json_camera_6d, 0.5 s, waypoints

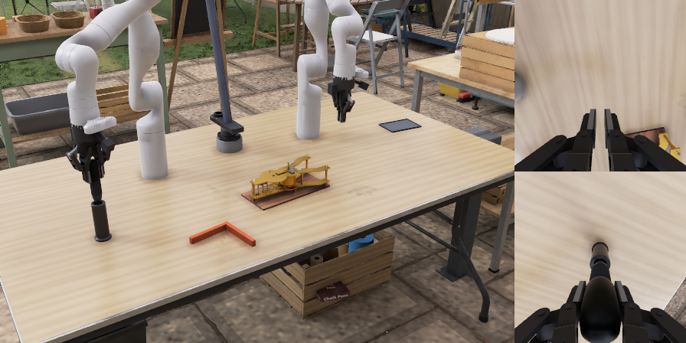R -442 1 1536, 1 90 44, -63 34 -70, 34. L 300 -201 2024, 1 90 44, 37 41 -84, 10. Camera 876, -1 -90 -44
{"right": {"position": [-0.442, 0.001, 1.536], "rotation": [0.781, 0.267, -0.565, -0.625, 0.344, -0.701], "gripper": 0.034}, "left": {"position": [0.300, -0.201, 2.024], "rotation": [0.930, -0.166, 0.327, 0.366, 0.408, -0.836], "gripper": 0.010}}

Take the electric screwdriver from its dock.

{"right": {"position": [-0.434, -0.079, 1.501], "rotation": [0.786, 0.263, -0.559, -0.618, 0.345, -0.707], "gripper": 0.024}, "left": {"position": [0.300, -0.202, 2.024], "rotation": [0.930, -0.165, 0.327, 0.366, 0.407, -0.837], "gripper": 0.010}}
